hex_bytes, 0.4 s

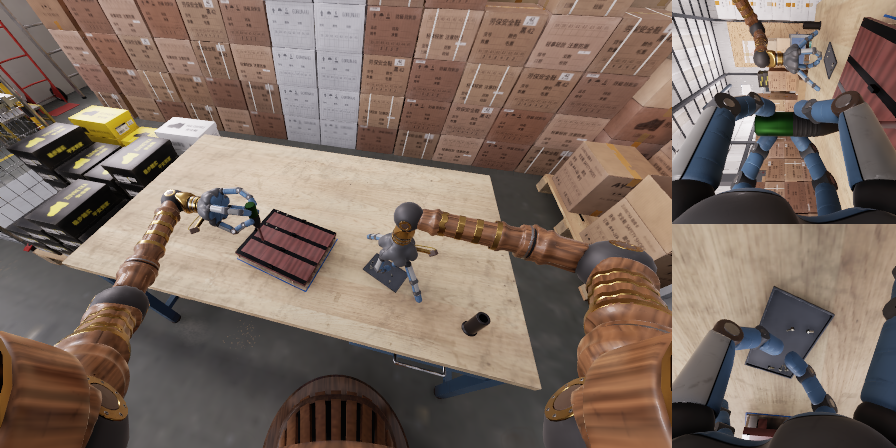R 203 791 449, 0 100 0, -88 0 -48, 10, tips 0 -15 163, 146 0 158, 0 15 163, -146 0 158. L -289 611 558, 98 1 -18, -13 69 -71, 40, tips 0 31 177, 30 2 177, -1 -28 177, -29 -1 177. Base. Head 0 50. Camera 834, 0 77 64, 100 0 0

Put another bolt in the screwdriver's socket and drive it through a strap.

8157F582F8008038ABF33800800800800800800800800800800800800800800800800800800DF4800800800800800800800800800800800800800800800800800
